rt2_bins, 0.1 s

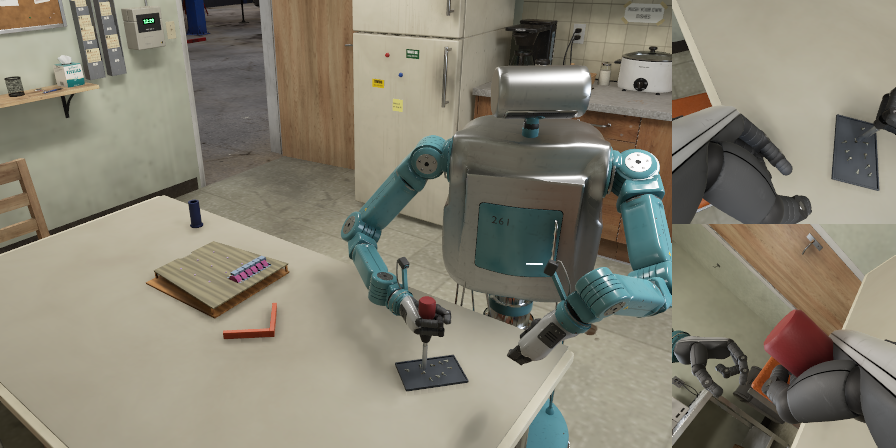R 441 -100 151, -1 100 -2, 100 1 -7, 0, tips 35 65 102, 20 39 66, 6 39 66. L 510 35 178, -66 -34 -68, -74 44 50, 14, tips 15 -26 124, 15 -68 125, 7 -44 74. Base. Camera 1510 26 899, -85 -32 -43, -34 94 -3

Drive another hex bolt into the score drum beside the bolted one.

0 128 128 126 128 128 128 255 128 128 128 128 128 128 128 128 128 128 128 128 128 128 128 217 128 128 128 128 128 128 128 128 128 128 128 128
